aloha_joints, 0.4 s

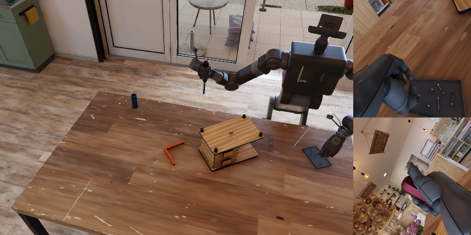R joints -9 40 76 93 134 -82 40, 242 -541 1179, 30 91 30, 92 -35 15, 0, tips 64 97 78, 21 40 86, 5 32 74, -10 30 69, -29 42 75. L joints 55 55 -76 126 44 -55 49, 384 111 833, -8 -14 -99, -87 49 0, 3, tips 18 -34 106, 18 -61 108, 7 -43 74, -9 -40 66, -21 -39 60. Torso joints 282. Base. Camera 1574 -375 2065, -70 -20 -69, -27 96 -1
[0.965, 0.956, -1.322, 2.192, 0.760, -0.956, 0.847, 0.04, 0.018, -0.034, 0.106, 0.018, -0.061, 0.108, 0.007, -0.043, 0.074, -0.009, -0.040, 0.066, -0.021, -0.039, 0.060, -0.154, 0.695, 1.323, 1.628, 2.337, -1.438, 0.703, 0.00, 0.064, 0.097, 0.078, 0.021, 0.040, 0.086, 0.005, 0.032, 0.074, -0.010, 0.030, 0.069, -0.029, 0.042, 0.075, 0.282, 0.000, 0.000, 0.000]

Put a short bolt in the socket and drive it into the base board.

[0.813, 1.002, -1.297, 2.280, 0.476, -1.039, 1.236, 0.03, 0.018, -0.034, 0.106, 0.018, -0.060, 0.108, 0.007, -0.043, 0.074, -0.009, -0.040, 0.066, -0.021, -0.039, 0.060, -0.156, 0.701, 1.326, 1.630, 2.337, -1.437, 0.705, 0.00, 0.064, 0.095, 0.080, 0.021, 0.038, 0.081, 0.005, 0.033, 0.068, -0.011, 0.031, 0.064, -0.029, 0.042, 0.072, 0.281, 0.000, 0.000, 0.000]
